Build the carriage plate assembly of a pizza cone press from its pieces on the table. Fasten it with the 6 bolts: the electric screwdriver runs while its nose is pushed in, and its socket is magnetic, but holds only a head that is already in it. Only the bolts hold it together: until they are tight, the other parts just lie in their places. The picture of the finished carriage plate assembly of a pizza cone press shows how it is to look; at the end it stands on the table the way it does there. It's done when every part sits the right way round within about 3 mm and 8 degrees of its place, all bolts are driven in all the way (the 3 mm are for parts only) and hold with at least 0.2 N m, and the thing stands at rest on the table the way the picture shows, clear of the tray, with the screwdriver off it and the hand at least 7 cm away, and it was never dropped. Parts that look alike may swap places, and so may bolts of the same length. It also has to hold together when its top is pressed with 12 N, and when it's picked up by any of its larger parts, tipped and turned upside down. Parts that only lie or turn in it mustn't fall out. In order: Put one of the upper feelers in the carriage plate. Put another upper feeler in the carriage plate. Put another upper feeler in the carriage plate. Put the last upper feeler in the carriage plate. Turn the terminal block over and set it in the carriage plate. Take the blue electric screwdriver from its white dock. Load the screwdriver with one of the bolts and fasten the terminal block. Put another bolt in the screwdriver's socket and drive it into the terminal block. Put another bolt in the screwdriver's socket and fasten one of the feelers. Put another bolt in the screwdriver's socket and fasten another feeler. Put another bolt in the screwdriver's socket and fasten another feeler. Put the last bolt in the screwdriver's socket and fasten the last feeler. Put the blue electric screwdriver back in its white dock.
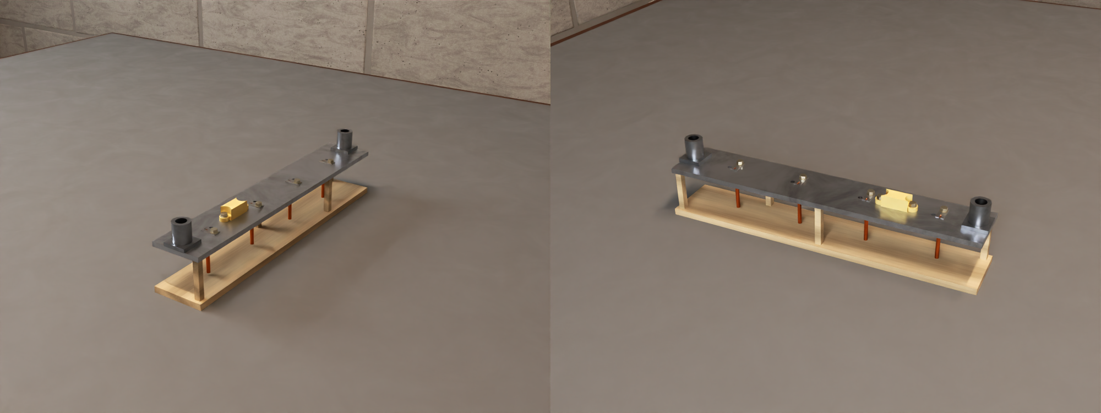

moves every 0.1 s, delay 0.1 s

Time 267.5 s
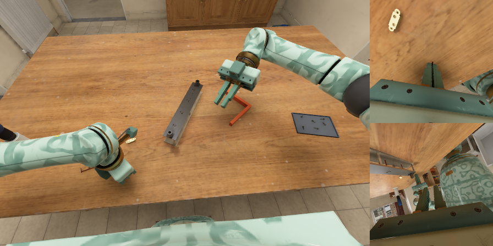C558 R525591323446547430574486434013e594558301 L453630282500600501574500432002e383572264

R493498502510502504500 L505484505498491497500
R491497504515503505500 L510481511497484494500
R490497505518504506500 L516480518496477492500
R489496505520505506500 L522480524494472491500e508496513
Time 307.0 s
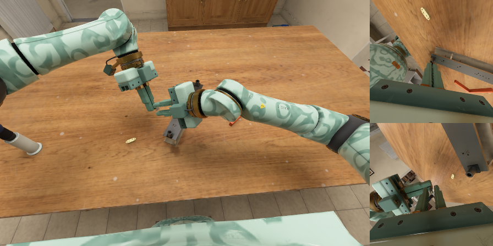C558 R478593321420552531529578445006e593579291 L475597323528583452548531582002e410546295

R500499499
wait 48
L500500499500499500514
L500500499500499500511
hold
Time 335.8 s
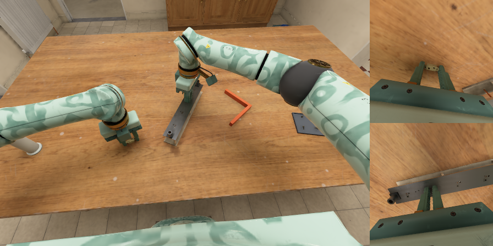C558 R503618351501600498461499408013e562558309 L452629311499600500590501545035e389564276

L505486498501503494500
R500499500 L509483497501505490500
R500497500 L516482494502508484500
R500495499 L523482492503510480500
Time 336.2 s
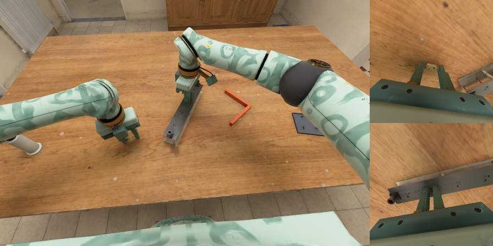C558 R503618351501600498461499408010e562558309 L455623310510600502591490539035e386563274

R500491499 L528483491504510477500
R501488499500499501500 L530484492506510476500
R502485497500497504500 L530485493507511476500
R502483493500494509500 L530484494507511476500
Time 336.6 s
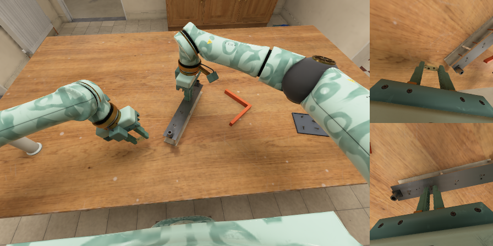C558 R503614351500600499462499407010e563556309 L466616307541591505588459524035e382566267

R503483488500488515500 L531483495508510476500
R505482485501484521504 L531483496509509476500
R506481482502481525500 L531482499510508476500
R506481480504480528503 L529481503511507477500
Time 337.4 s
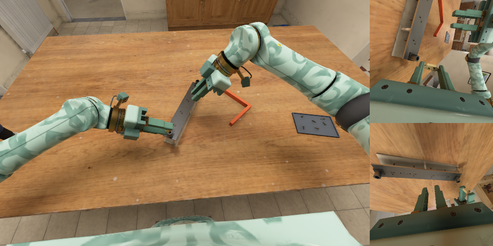C558 R507598337441580495511502401018e595567297 L489600308590542508543411486035e384580258

R508477479514485530500 L522481516513503477500
R508478479515487530500 L521481517513502477500
R505480481515489529500 L519481519514500477500
R501484485514492526500 L517482518514499477500
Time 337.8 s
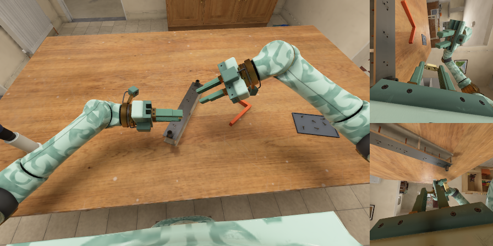C558 R511588329414551493524530408024e607576283 L498593315599509508511406467035e396593256

R495490489511495520500 L514483517512499479500
R491496493507497513500 L511486514510499483500
R490499497503498507500 L508490510507499488500
R493500499501499503500 L505494506504499493500
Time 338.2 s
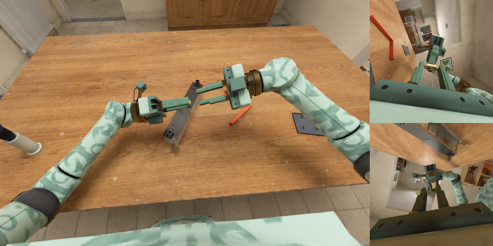C558 R509585325405529493521548415024e608584274 L503587322598480509486413452035e413603255

L502497503502499497500
R499500499
hold
hold
hold
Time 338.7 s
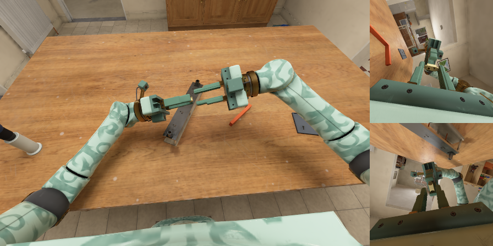C558 R507585324404528492521548415024e606585275 L504586323596475509483415450035e418605256

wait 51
R498501499
R495502499
R492502499
R491502499
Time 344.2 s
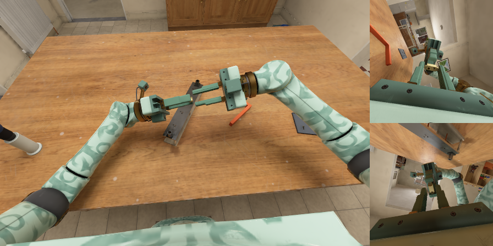C558 R506586324404528492521548415024e606586275 L504586323596475509483415450035e418605256

R493501499
R496501499
hold
hold
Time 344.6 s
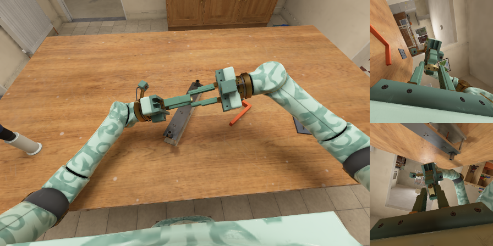C558 R503586324404528492521548415024e604586276 L504586323596475509483415450035e418605256

R500499500500500500477
hold
hold
hold
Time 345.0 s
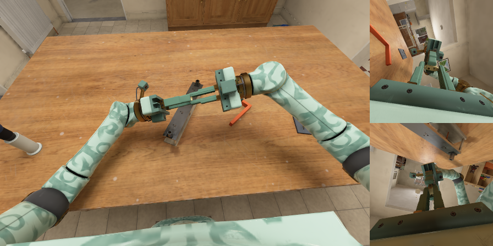C558 R503586324404528492521548415011e604586276 L504586323596475509483415450035e418605256

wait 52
L500499499500500500514
L500499499500500500511
hold
R501500500501500499500 L498500500
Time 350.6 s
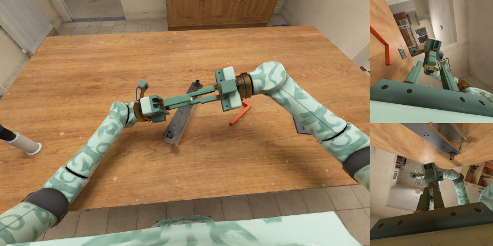C558 R503586324404528492521548415011e604586276 L504586323596475509483415450046e418605256

R504500501502500498500 L495501500
R506502505504499493500 L491501499
R507506510506498487500 L488500498
R504512517509496480500 L489498499
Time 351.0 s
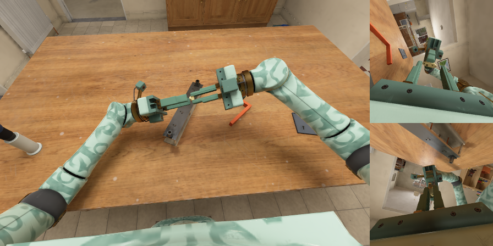C558 R505587326406534493525550417011e605585277 L502586323597475509483415450046e417605255

R501518523512495475500 L491497499
R499521527514493471500 L495496499
R499522528514492470500 L498496499
R499522529513491469500
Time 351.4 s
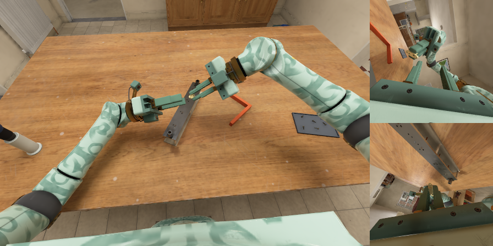C558 R505595336426567494551550430010e601574289 L498585323596475509483415450046e414604254

R499522530511490469500
R499521530510489469500
R500520529509488469500
R501519526508489470500
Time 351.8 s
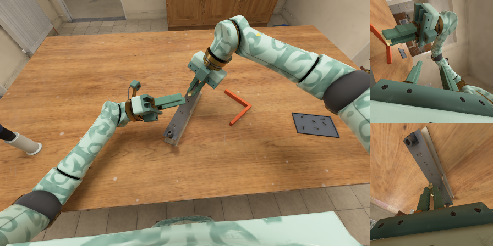C558 R505605348462593497579530447010e586560304 L498585323596475509483415450046e414604254

R501518521506489473500
R501517513504491479500
R501515507502494486500
R501512502501497493500
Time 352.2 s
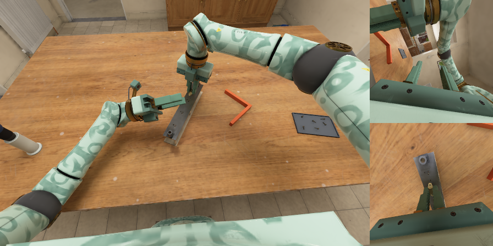C558 R506613356497600501592503460010e566550310 L499585323596475509483415450046e414604254

R500508499
hold
R500501499500500500500
hold
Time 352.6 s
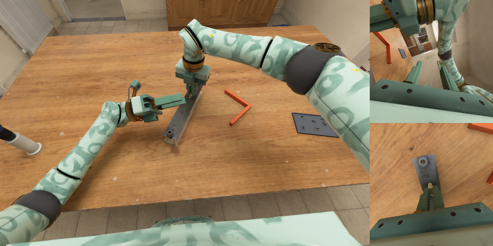C558 R506616357501600501592500462010e562551311 L498585323596475509483415450046e414604254

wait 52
R500500499
R500501499
R500502500
R500502500
R500502499
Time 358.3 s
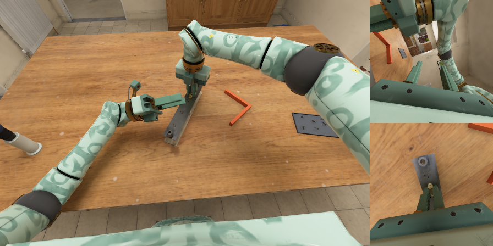C558 R506616357501600501592500462010e562551311 L498585323596475509483415450046e414604254

R500502499
hold
hold
R500500499
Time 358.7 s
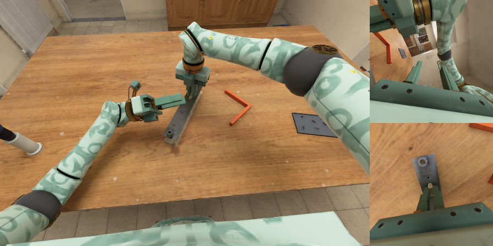C558 R506617356501600502592500462010e562551310 L498585323596475509483415450046e414604254

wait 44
R500500500500500500515
R500500500500500500508
hold
hold
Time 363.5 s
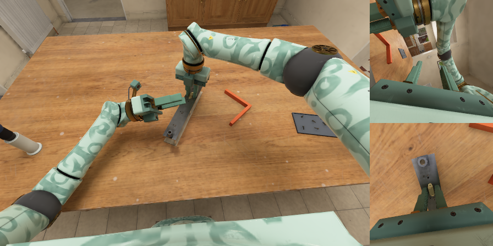C558 R506617356501600501592500462018e562552310 L498585323596475509483415450046e414604254

hold
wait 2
R500497499
R500495499
R501491500
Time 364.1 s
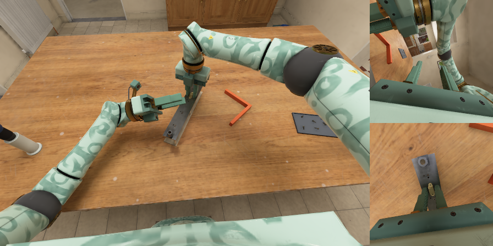C558 R506617356501600501592500462018e562551310 L498585323596475509483415450046e414604254

R503488499
R508486497
R517487493
R530489488
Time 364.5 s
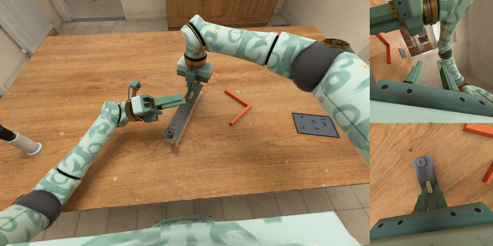C558 R508612356501600502592500462018e564549311 L498585323596475509483415450046e414604254

R541490485
R548492482
R551493480
R554493479
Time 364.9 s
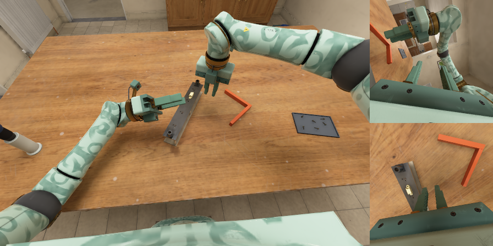C558 R526608349501600502592500462018e582546308 L498585323596475509483415450046e414604254

R554492479
R554493479
R554493480
R554493480
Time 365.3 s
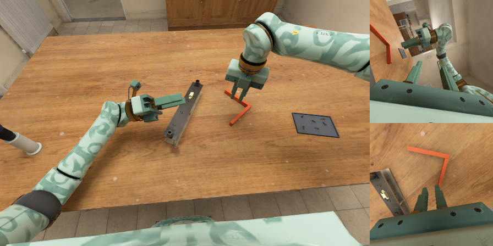C558 R548605341501600502592500462018e604544298 L498585323596475509483415450046e414604254

R554493479
R554493479
R552493480
R547494482
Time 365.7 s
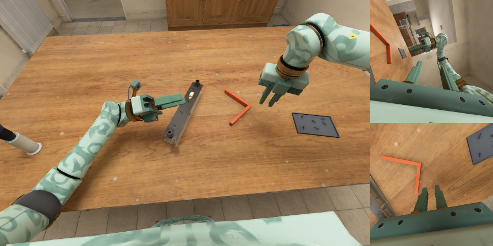C558 R570602332501600502592500462018e621541283 L498585323596475509483415450046e414604254

R539494485
R527496489
R516497494
R507499497
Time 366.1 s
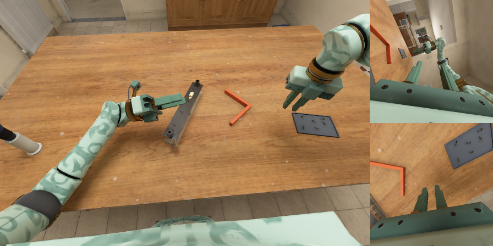C558 R585600327500600502592500462018e629539270 L498585323596475509483415450046e414604254

hold
hold
R500499500
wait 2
B503497500
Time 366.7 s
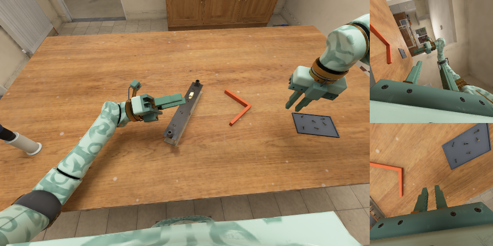C558 R586600326501600501592500462018e630539269 L498585323596475509483415450046e414604254

B508492500
B514487500
B518483500
B521480500
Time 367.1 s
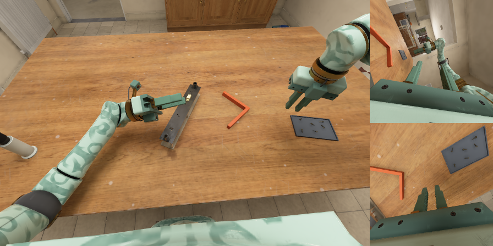C558 R586600327501600501592500462018e629539268 L498585323596475509483415450046e413604253

B522479500
B521480500
B517483500
B512489500
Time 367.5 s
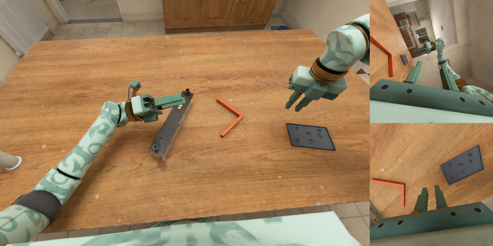C558 R586600326501600501592500462018e629539268 L498585323596475509483415450046e413604253

B505495500
hold
hold
hold
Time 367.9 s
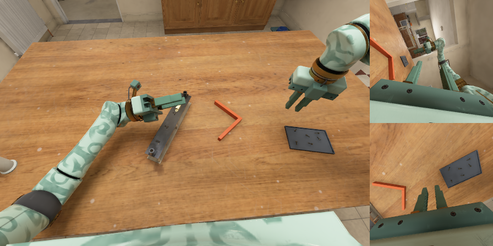C558 R586600327501600501592500462018e630539269 L498584323596475509483415450046e414604254

hold
hold
hold
hold
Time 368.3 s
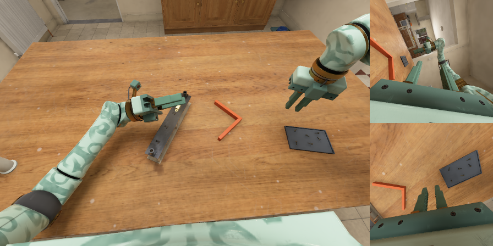C558 R586600326501600501592500462018e630539269 L498585323596475509483415450046e414604254

hold
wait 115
R502502497500499500500 L496499498500500502500
R505506493500498500496 L490499497501500504500
R510514485500496500500 L478499494502500508500
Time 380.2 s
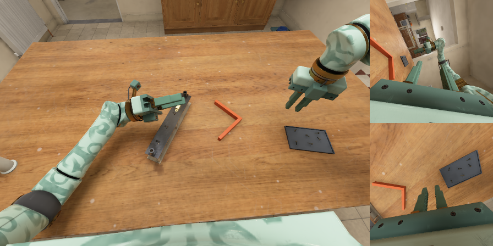C558 R586601326501600501593500462018e630539269 L498584323597476509484415450046e413604254

R514521478500494500500 L467498491503499512500
R519528472500492500500 L457497489503499516500
R522532468500491500494 L451497487504500519503
R520532470500490500500 L448497486504501520500
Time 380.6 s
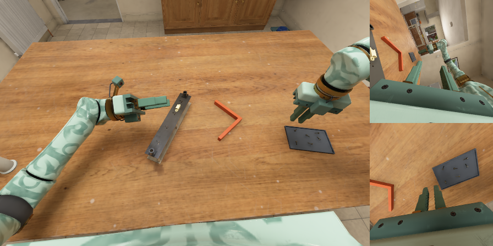C558 R592609318501600501595500470014e634541260 L485584319599492510499415447046e399598251

R517530476500491500500 L447498486504502521500
R512526484500494500500 L445498487504502521500
R507521491500496500500 L445497486504502521504
R502514496 L445497486504503520500
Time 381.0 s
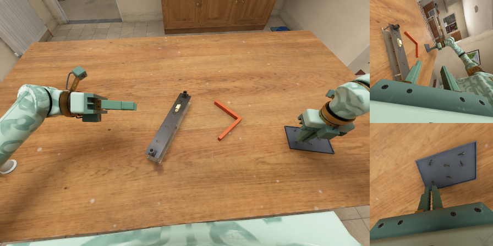C558 R599622308501600501598500482007e636541251 L463583314597522509523422442049e379582245

R501508499 L445497486504503520500
R500504499 L445497487504503520500
L445497486503504521504
L443497486503504521500
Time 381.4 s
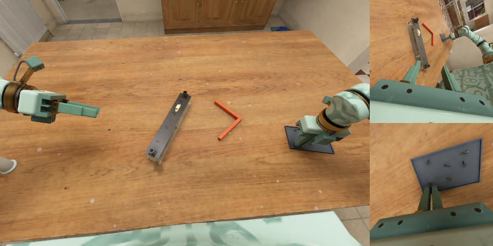C558 R600626307501600501599500484007e636542252 L440582308587549509543435437053e368564237

L442496486503504521500
L442496486502505521500
L442495486502505520500
L442496486502505520500
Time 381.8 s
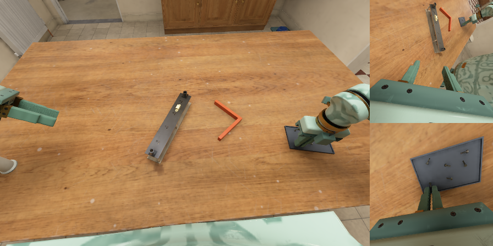C558 R600627307501600501599500484007e636542252 L417581302569572507556453432057e362547230

L441496485501505521505
L441495485501506521500
L442495485501506521500
L441495485500506521500
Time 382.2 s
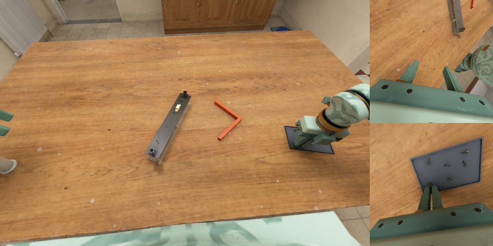C558 R600626307501600501599500484007e636542252 L393579296546589505562472427062e362535223

L441495485500506521500
L442496486500506520500
L445497487499505519500e502491493
L456504490499504516500
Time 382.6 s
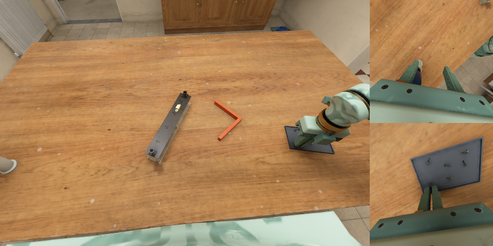C558 R600626307501600501599500483007e636542252 L368577290519598503561491421062e363525218

L467512493499503512500
L481522495499502507500
L492529497
L498531499
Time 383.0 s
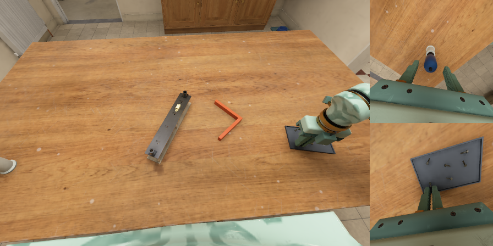C558 R600626306501600501599500483007e636542251 L354581287502600501558500419062e363524216

L500528500
L500521500
L500513500
L500506499
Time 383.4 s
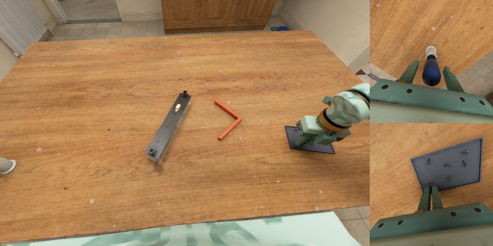C558 R600626306501600501599500483007e636542251 L353593287501600500558500419062e362526217

hold
L500500500
hold
hold
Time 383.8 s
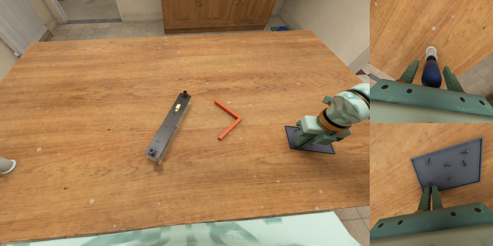C558 R600626306501600501599500483007e636542251 L353594287501600501558500419062e362527217

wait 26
R500500500
R500502500 L501502499
R500505499 L501504499500500500460
R501506499 L501503499500501500460
R501505500 L500501500500500500460
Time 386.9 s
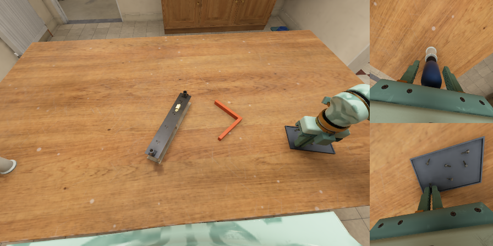C558 R600627306501600501599500484007e636542252 L354595287501600501558500419044e362527217

R500504500 L501500499500500500490
R500502499 L501500499500500500490
L501500499500500500490
hold
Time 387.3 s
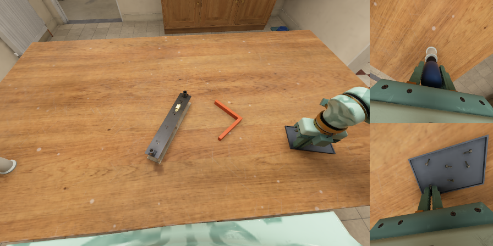C558 R600629306501600501599500484007e636542252 L354595287500600501558501419036e362527217

hold
R500500500500500500494
hold
hold
